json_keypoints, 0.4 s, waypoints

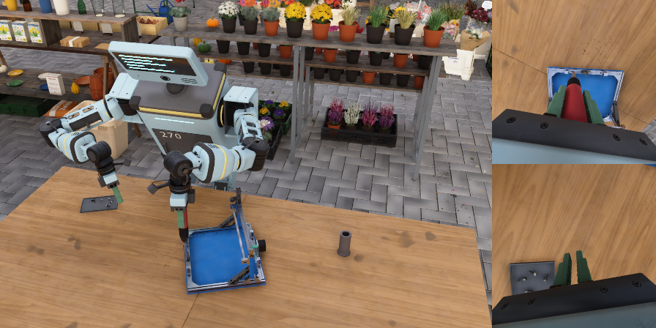R 408 -158 71, 10 31 -94, 74 61 28, 11. L 633 219 217, 3 -2 -100, -97 -26 -3, 31. Base. Camera 1747 778 1190, -81 -25 -53, -28 96 -2
{"right": {"points": [396.3, -195.4, 184.3, 396.5, -167.3, 66.6, 419.4, -148.4, 75.2]}, "left": {"points": [629.3, 221.0, 337.1, 608.5, 212.5, 216.4, 658.0, 225.8, 217.8]}, "base": [0.0, 0.0, 0.000]}

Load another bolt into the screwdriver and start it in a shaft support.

{"right": {"points": [386.5, -229.6, 179.7, 385.8, -227.8, 58.7, 395.7, -198.8, 63.1]}, "left": {"points": [636.4, 224.2, 321.1, 631.9, 222.4, 200.7, 651.2, 227.8, 201.6]}, "base": [-0.4, 0.2, 0.000]}
